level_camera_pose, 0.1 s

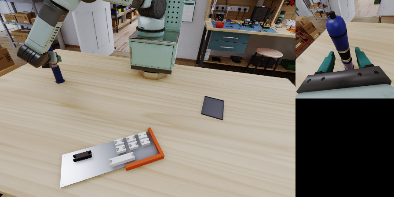R -489 349 763, -25 46 85, 96 1 28, 62. Camera 1247, 2 61 79, 100 -3 0
R378587441475546585596501528062

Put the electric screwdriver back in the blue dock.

R378587439
